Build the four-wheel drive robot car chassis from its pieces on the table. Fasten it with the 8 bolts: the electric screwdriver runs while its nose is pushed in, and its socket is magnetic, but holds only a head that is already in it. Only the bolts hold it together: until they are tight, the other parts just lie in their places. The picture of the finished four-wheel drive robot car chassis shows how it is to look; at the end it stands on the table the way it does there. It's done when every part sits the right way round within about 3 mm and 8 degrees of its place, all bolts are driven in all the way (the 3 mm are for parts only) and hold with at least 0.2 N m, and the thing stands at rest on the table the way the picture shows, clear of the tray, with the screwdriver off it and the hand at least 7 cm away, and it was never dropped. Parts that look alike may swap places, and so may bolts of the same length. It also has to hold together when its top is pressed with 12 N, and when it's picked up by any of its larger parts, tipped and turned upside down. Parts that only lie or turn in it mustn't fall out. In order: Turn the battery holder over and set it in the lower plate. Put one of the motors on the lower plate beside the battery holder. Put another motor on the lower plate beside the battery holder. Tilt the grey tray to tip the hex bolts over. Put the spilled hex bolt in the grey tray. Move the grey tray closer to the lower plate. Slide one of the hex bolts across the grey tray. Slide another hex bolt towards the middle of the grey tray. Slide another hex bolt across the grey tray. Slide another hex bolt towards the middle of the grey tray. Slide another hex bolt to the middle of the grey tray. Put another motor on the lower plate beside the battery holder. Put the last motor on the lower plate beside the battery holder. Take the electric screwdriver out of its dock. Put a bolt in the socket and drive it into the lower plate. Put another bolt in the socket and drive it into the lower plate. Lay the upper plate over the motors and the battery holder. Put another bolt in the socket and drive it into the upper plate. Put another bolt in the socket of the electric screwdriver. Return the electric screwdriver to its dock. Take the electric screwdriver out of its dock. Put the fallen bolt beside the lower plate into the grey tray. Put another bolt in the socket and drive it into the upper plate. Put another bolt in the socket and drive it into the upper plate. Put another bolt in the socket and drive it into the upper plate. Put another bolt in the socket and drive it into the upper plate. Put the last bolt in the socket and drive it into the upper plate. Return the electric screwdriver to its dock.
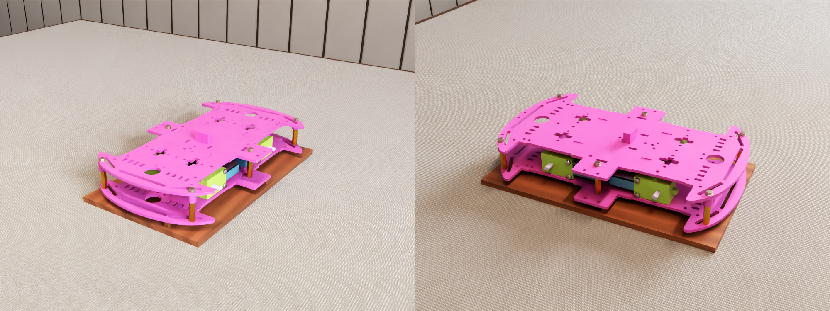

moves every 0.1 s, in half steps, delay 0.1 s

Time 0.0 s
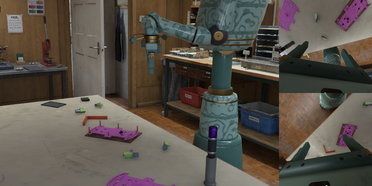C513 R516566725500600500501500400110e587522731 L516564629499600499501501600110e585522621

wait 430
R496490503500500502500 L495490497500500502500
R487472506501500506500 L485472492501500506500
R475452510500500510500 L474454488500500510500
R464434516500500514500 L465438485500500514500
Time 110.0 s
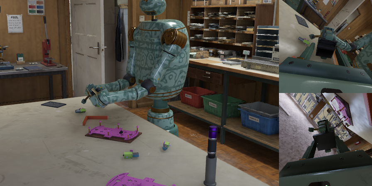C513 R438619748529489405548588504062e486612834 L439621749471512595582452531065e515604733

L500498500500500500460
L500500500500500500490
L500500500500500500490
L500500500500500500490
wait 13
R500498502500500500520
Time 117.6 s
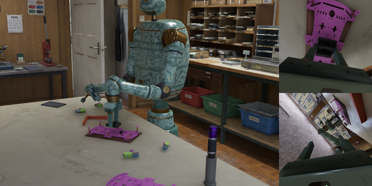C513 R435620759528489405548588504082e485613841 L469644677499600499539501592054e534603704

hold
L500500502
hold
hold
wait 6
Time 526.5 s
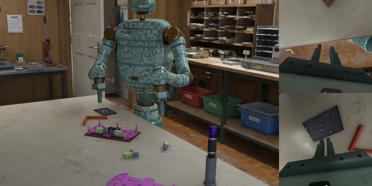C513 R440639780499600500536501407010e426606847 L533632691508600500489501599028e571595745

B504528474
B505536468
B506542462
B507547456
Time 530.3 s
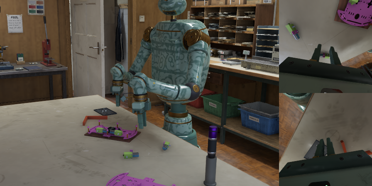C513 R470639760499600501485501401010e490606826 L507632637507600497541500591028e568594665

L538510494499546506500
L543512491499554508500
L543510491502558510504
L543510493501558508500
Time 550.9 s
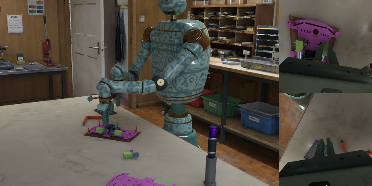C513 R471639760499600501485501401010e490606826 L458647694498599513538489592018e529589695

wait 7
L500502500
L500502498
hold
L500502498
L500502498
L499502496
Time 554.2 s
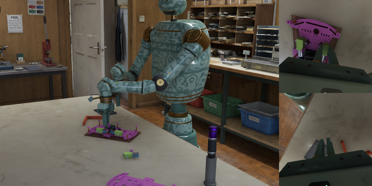C513 R471639761499600501485501401010e490606826 L458649693499600498538503593018e529590698

hold
hold
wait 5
L500502500500500500514
L500502500500500500510
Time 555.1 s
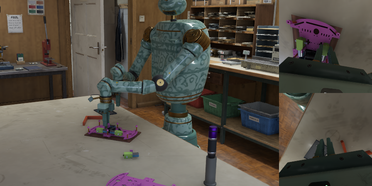C513 R471639761499600501485501401010e490606826 L458649693499600498538503593018e529591698

hold
hold
L502500502
L502486502
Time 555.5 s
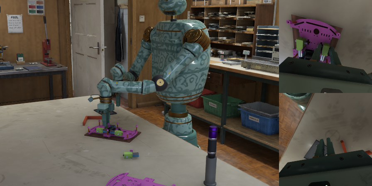C513 R471639760499600501485501401010e490606826 L458649693499600497538503593028e529591698

L502470500
L502454500
L500442502
L500444502
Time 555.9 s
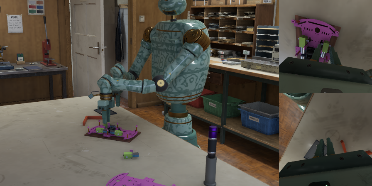C513 R471639760499600501485501401010e490606826 L459639693499600498538503593028e530591698

L500456502
L500474502
hold
L500498500
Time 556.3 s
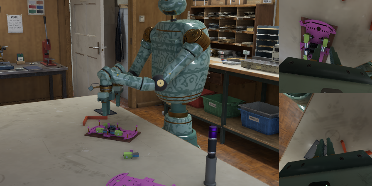C513 R470639761499600501485501401010e490606826 L459633694499600498538503593028e529591699

hold
L500500500
hold
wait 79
B502506500
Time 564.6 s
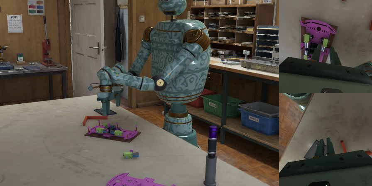C513 R470639760499600501485501401010e490606826 L458633694499600498538503593028e529590699

B507519500
B513533500
B517542501
B518546501
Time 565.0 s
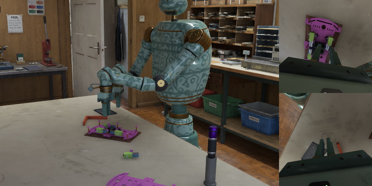C513 R472639746499600501485501401010e492606812 L460634679499600498537503593028e530590685

B517545500
B514537500
B509525501
hold
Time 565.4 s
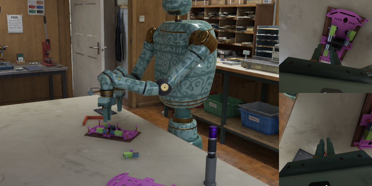C513 R475639730499600501485501401010e494606795 L463634663499600498537502593028e533590668

hold
hold
hold
hold
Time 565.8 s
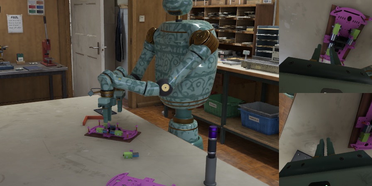C513 R475639729499600501486501401010e494606794 L463633662499600498537503593028e533590668

hold
hold
hold
hold
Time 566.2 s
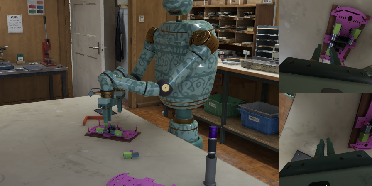C513 R475639729499600501486501401010e494606794 L463633662499600498537503593028e533590668

hold
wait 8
L502500498
L509502482502496500500
L517504463504492499500
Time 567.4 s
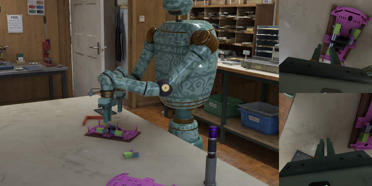C513 R475639729499600501486501401010e494606794 L464634660499600498536502593028e534591667

L525506441504488499500
L532506428506484499504
L537506422508484499500
L537508422506484499500
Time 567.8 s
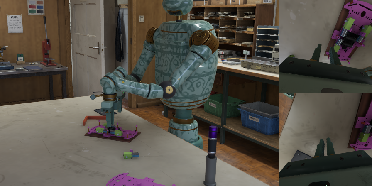C513 R475639729499600501486501401010e494606794 L470635646500600503526497597032e538592660

L536508420506482499500
L536508418506482499500
L536506420506484499500
L534506420506484499500
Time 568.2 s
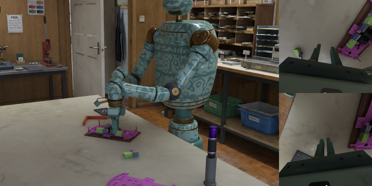C513 R475639729499600501486501401010e495606794 L478637627500600508513492599032e543592651

L534506420506484499503
L534506420506482499500
L533506422506484501500
L531504424506486501500
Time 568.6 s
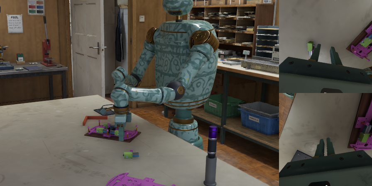C513 R475639729499600501486501401010e495606794 L485639612499599513502487599032e545587641

L525504441504488499503
L517502463502492500503
L509500482500496500496
hold
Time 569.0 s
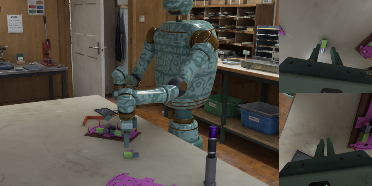C513 R475639729499600501486501401010e495606794 L489640601498599516494484599035e546582636

hold
L500500500
hold
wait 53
L501510504500498500500
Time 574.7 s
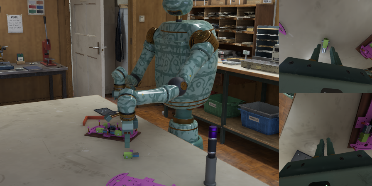C513 R475639729499600501486501401010e494606794 L490640600498599515494484599031e546582636

L499532508500494498500
L500544510502492498500
L499542508
L499534506500498500500
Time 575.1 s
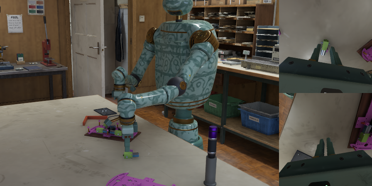C513 R475639729499600501486501401010e494606794 L489648602499599516489484598031e544582637

L501524506
L500514502498500500500
hold
hold
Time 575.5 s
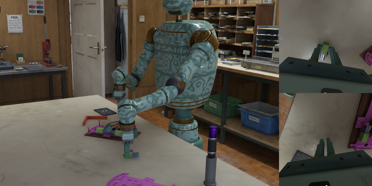C513 R475639729499600501486501401010e494606794 L489652603499599516489484598031e543581637

hold
L502500500500500500469
hold
L500498500
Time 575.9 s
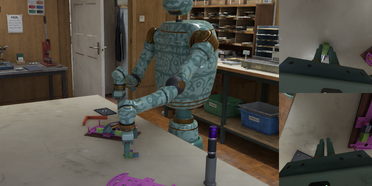C513 R475639729499600501486501401010e494606794 L489652603499599516489484598018e544581637

hold
L500490500
L502474500
L502458500
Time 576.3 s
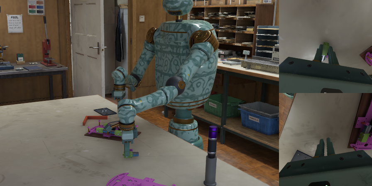C513 R475639729499600501486501401010e494606794 L489650603499599516489484598018e545582637

L500444500
L500442502
L500452502
L500468500
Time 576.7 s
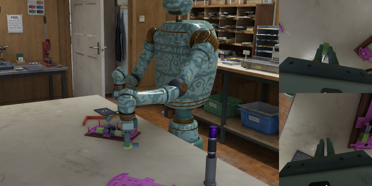C513 R475639729499600501486501401010e494606794 L489638603499599516489484598018e546584637

hold
L500496500
hold
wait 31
L501498506500506500500
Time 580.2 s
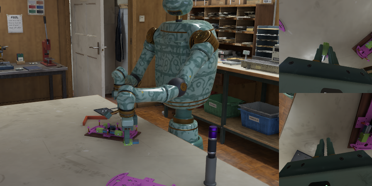C513 R475639729499600501486501401010e494606794 L489637602499599516489484598018e546583637

L501498522499526504500
L500498536497546507500
L499498545497556509500
L497498547499560508500
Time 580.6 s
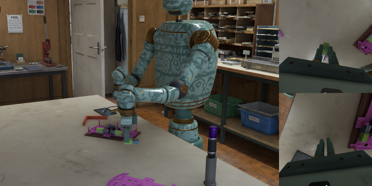C513 R475639729499600501486501401010e494606794 L489636609499599514520486597018e548589641

L499498549499562508500
L499498549497562509500
L497500549497560509500
L497500549499560506500
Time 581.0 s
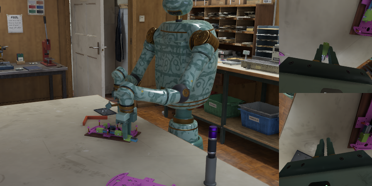C513 R475639729499600501486501401010e494606794 L488637619499599512563491577018e552594645

L497500547499562506500
L497500547499562508500
L497498547499562508500
L499498547497560507500
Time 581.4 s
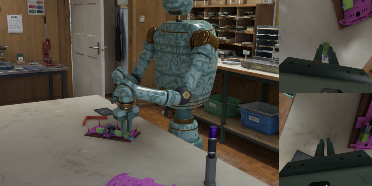C513 R475639729499600501486501401010e494606794 L487637629499599512592497538018e554597647

L499500547497562507500
L499500547499562506500
L499498549499560504500
L497498549497560505500
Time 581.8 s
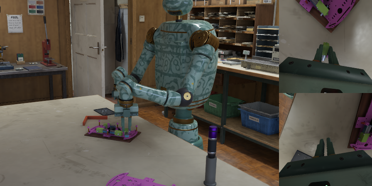C513 R475639729499600501486501401010e494606794 L486637640499600510600502491018e556599649

L497498549497562507500
L499498549499562504500e502508516
L501500546499562504500
L499500547499562504500
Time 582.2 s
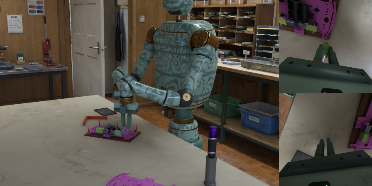C513 R475639729499600501486501401010e495606794 L485637651499600508584505445018e556600652

L499498545498560502500
L497496547498562502500e494504515
L497498549499562504500
L498500551497562505500
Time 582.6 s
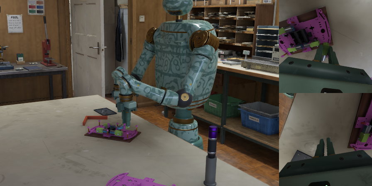C513 R475639729499600501486501401010e495606794 L484636662500600506549505413018e555601655

L499500549496562503500
L499500547498562500500e490502516
L497498547498562500500
L497500549498562502500
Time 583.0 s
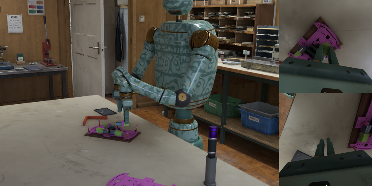C513 R475639729499600501486501401010e494606794 L484637673501600503502503400018e553601658

L497506547498560502500
L498514543498554500500
L498522527500534500500
L500526510500514502500e508508511
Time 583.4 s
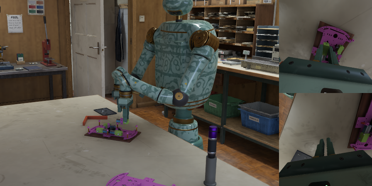C513 R475639729499600501486501401010e494606794 L483640683502600501464502407018e551601661

L503516504
hold
L500498500500500500500
hold
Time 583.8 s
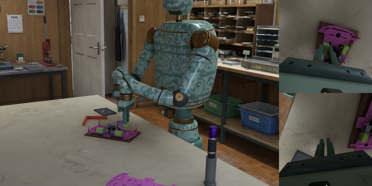C513 R475639729499600501486501401010e494606794 L483642683501600501462501407018e552602662

hold
hold
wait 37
L500502500502500498500
L502512500508500489500
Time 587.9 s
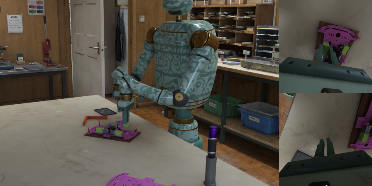C513 R475639729499600501486501401010e494606794 L483642683502600502462502407018e552602662

L502518500513500482500
L500518500512500486500
L500514498507500493500
L500508500
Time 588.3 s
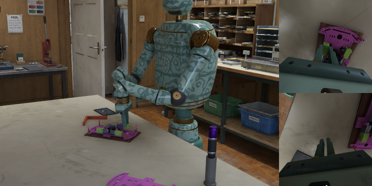C513 R475639729499600501486501401010e494606794 L483646683512599510463514408018e549601662

L502504500
hold
L500500500
hold
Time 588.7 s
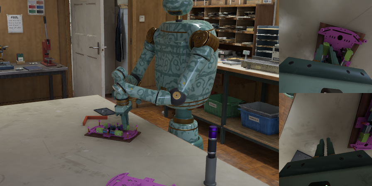C513 R475639729499600501486501401010e494606794 L483647683512599510463514408018e549601662

hold
hold
hold
hold
hold
hold
L502500500
hold
hold
L500500500
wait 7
L500500498
hold
L499500496
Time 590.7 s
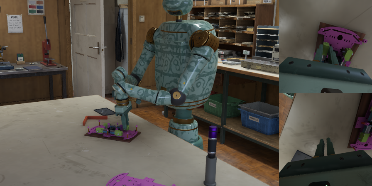C513 R475639729499600501486501401010e494606794 L483647682512599510463514408018e549601662

hold
L499500496
L497500496
hold
